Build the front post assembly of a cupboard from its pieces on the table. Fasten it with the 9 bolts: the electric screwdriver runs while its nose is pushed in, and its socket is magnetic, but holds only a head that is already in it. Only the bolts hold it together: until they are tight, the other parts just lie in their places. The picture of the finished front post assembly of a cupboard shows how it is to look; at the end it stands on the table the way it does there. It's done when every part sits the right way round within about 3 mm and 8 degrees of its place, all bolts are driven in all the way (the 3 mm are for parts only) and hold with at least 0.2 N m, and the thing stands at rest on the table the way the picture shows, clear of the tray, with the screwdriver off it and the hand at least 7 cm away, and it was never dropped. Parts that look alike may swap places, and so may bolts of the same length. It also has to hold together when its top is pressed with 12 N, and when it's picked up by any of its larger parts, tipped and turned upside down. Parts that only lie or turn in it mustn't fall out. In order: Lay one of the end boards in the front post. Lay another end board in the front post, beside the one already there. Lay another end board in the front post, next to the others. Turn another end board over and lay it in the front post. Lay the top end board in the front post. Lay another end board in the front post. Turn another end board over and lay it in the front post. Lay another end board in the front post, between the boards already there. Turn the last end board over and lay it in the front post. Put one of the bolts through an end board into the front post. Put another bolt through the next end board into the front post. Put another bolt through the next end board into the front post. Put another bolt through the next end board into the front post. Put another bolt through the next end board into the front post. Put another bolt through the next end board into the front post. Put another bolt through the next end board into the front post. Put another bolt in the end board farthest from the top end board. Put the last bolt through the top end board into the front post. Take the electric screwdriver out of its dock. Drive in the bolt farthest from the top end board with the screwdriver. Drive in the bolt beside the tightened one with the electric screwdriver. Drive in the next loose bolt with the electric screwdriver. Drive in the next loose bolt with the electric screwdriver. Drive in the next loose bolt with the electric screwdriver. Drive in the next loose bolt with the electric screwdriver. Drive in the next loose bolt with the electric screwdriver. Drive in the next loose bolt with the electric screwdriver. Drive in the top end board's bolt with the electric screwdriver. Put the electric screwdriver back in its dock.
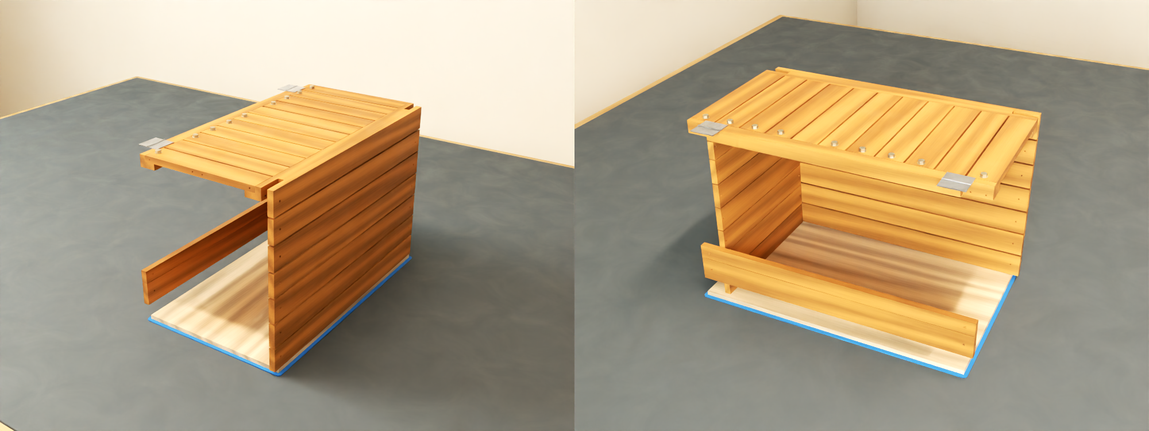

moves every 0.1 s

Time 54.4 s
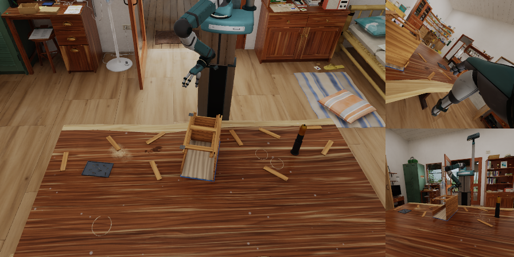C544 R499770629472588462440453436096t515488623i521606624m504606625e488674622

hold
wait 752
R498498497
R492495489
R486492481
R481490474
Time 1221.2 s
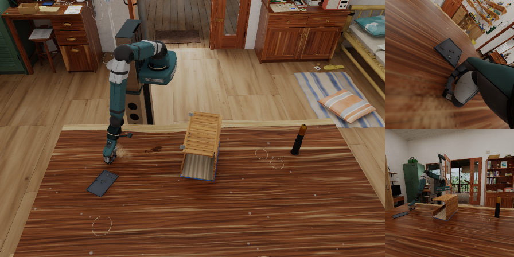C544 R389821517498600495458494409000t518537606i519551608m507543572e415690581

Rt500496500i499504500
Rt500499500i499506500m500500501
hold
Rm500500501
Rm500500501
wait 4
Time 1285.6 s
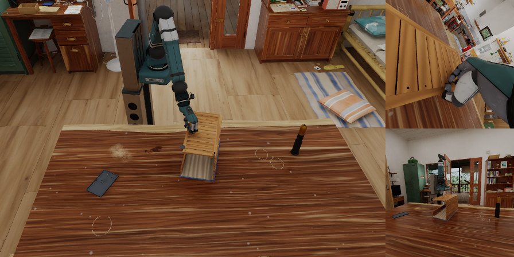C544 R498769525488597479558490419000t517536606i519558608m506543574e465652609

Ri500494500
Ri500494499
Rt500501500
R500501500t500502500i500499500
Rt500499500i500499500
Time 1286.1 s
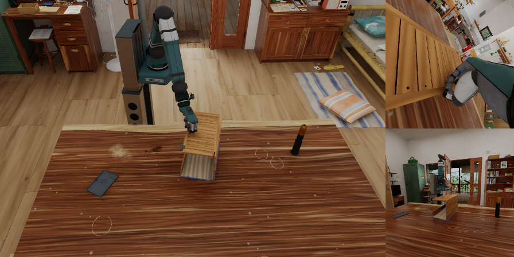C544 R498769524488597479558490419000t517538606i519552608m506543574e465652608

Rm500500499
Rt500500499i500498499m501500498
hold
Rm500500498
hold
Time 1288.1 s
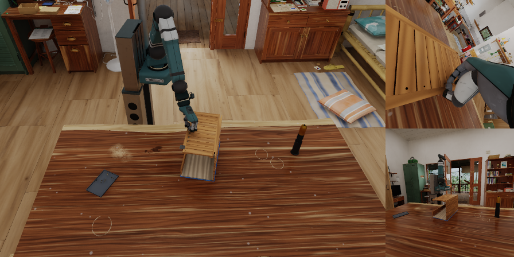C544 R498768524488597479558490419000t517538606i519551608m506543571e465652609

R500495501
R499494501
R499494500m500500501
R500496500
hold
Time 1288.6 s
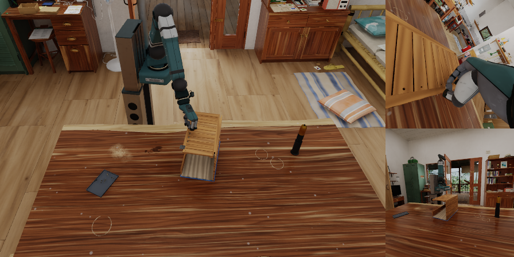C544 R497766525488597479558490419000t517538606i519551608m506543572e464650611

hold
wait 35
R495500502501502499500
R489500505502504498500
R482500509502507497500
R476501513503509496500
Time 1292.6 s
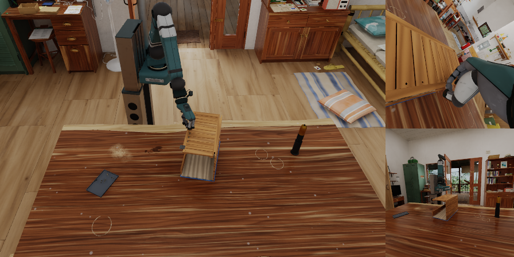C544 R493766527489598481552490415000t517538606i519551608m506543572e462649612

R470500515504512495500
R465499517505514494500
R463504519505515494500
R464512521505516494500
R470524519505514495500
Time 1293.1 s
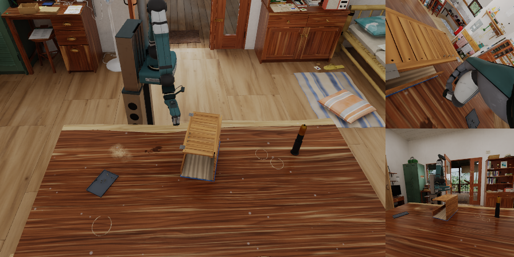C544 R477768538497600491528492404000t517538606i519551608m506543572e456646618

R477536515504511496500
R485545508502507498500
R492549502501503499500
R497550499
R498551500
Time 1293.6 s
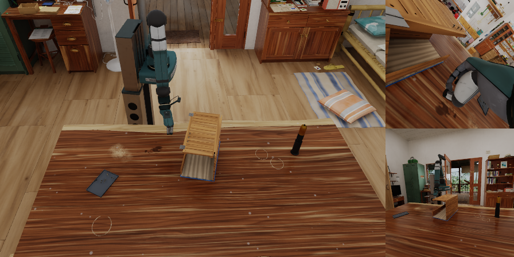C544 R470792542501600495516495401000t517538606i519551608m506543572e457657600

R498547501
R499541502
R500534501
R501528501
R501520501
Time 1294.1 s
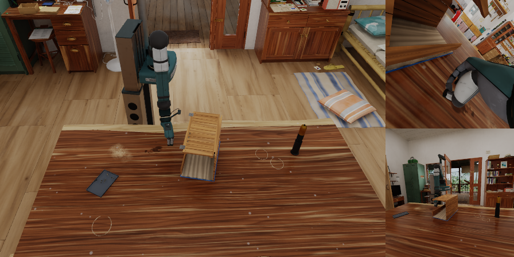C544 R470812542500600495517495402000t517538606i519551608m506543572e459674584

R501513501
R501509500
R500508500
R500508501
R500507500
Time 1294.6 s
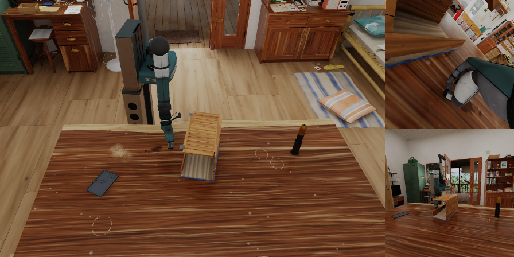C544 R470818543501600495517495402000t517538606i519551608m506543572e460679581

R500507500
R500507499
R500505499
hold
R500500501t500500501
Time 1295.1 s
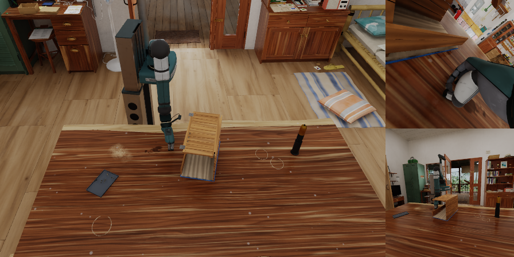C544 R470821542501600495517495402000t517538606i519551608m506543572e460682579

hold
hold
hold
hold
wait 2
Rt500499500i500501500
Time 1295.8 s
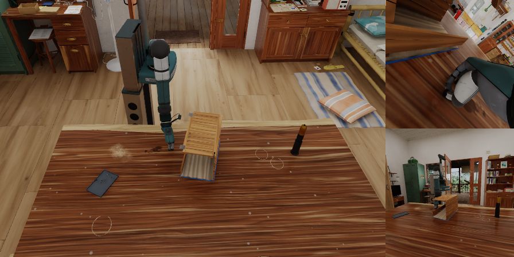C544 R470821542501600495517495402000t517537606i519551608m506543572e460682579

Rt500496500i500504500
Rt500495500i499504500
hold
hold
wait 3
Rt500499501
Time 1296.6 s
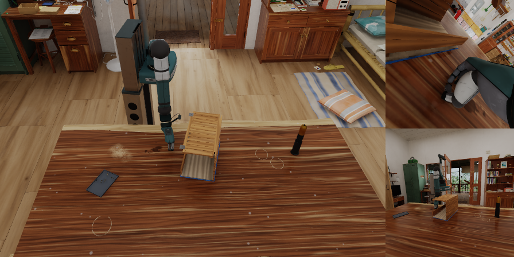C544 R470821542501600495517495402001t517533606i519555608m506543572e460682579

R500496500
R500492500
R501489500t500501500i499503500
R501489499t500503500m500500501
R501493500m500500502
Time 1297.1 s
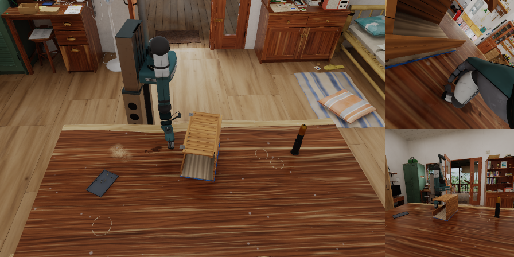C544 R471817542501600495517495402002t517534607i518557608m506543573e460678581

Ri500501500
hold
R500500500
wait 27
R498499500499501499500
R494495500497503498500
R492493500496504497500t500501500
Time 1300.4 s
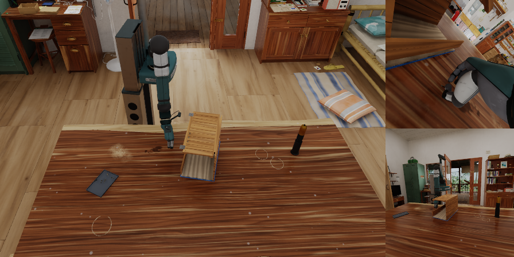C544 R470815542502600493515493401000t517535607i518558608m506543574e459677582

R491492500495504497500
R493493500496504498500
R496496500
hold
hold
hold
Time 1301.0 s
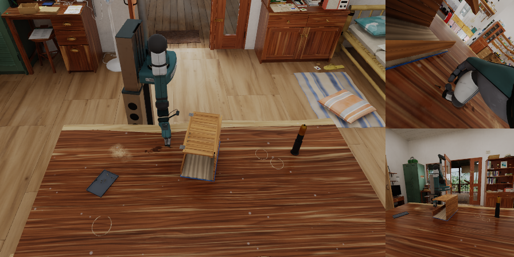C544 R467813542504599488509487401000t517536607i518558608m506543574e458676582

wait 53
R501500500
R505504501500499500500
R510510501500498500500
R510512501500498500500
R507510500500498500500
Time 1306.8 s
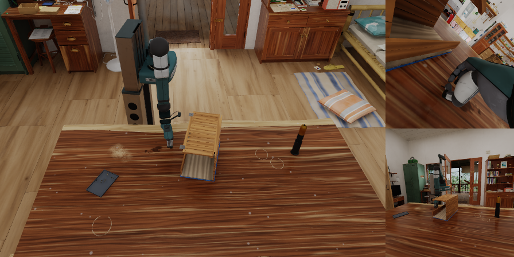C544 R470817542505599488512487402000t517536607i518558608m506543574e460679580

R504509501
R502508501
R501508500
R500507500
R499505500
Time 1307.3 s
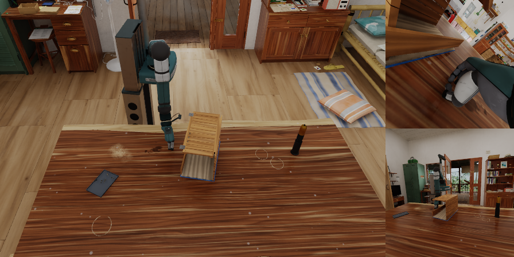C544 R471821542505599488513487402000t517536607i518558608m506543574e461684578

hold
R500501500
Rt500499500
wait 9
Rt501499501
hold
R500499500
R497492500499501500500
R494484499t500499501
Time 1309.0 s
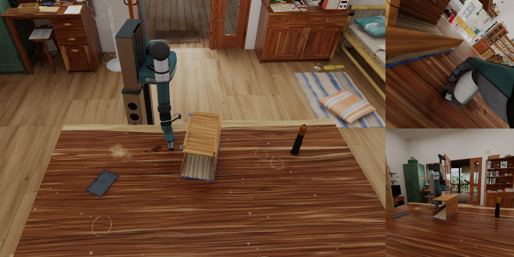C544 R471820543505599487512487402000t518536607i518558608m506543574e460683578

R491481498500502500500t499500500
R489483499500503500500
R492490499500502500500
hold
hold
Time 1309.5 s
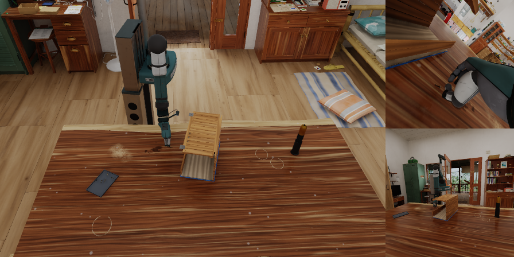C544 R467813542504599487509487401000t517536607i518558608m506543574e457677582

R500500500
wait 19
R502501501
R507505501500498500500
R510509501500497500500
R509511501
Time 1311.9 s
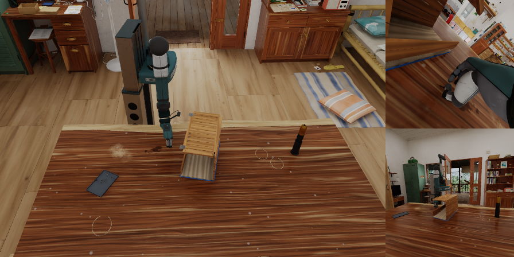C544 R470816542505599487512487402000t517536607i518558608m506543574e459679581

R506509501500499500500
R503508501
R502508500
R501509500500500500500
R501507500
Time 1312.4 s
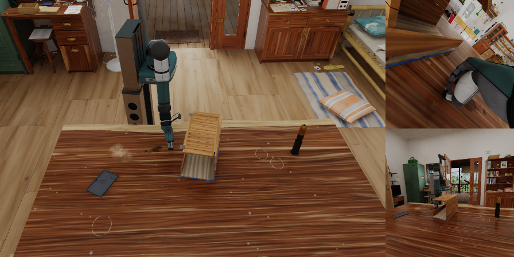C544 R471820543505599488513487402000t517536607i518558608m506543574e461683578

R500504500
R500501500
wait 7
Rt501500500
hold
hold
hold
hold
hold
Rt500504500i501495500
hold
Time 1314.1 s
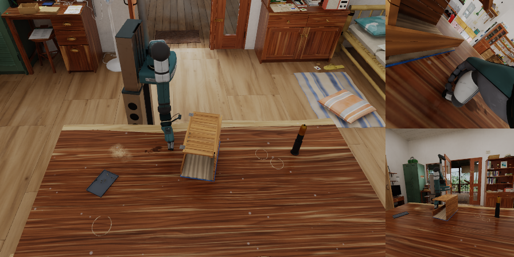C544 R471821542505599488513487402000t518537606i519557608m506543574e461684578

Ri500495500
Rt499503500i500496500
Rt499503500
Rt500499499i500499499
Rt501501498i501498498m500500498
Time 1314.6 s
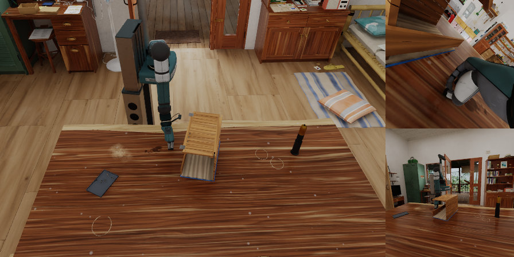C544 R471821542505599487513487402000t517540607i519553609m506543574e461684578

Rm500500497
Rt500502499i500497499m500500497
Rm500500497
hold
Rm500501498
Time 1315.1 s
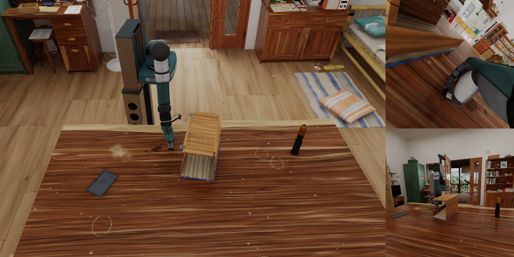C544 R471821542505599487513487402000t518539606i519552608m506544569e461684578

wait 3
Ri500498499
R500499500
R500497500i500499499m500500501
R500496501t500501499
R500495501t500501500m500500502
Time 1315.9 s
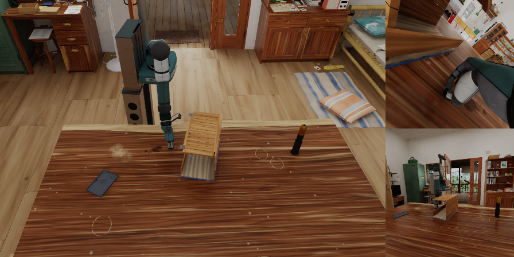C544 R471820543505599488513487402000t518539606i519552608m506544569e461683578

R500494500
R500494499
Rm500500501
R500499500
hold
Rm500500501
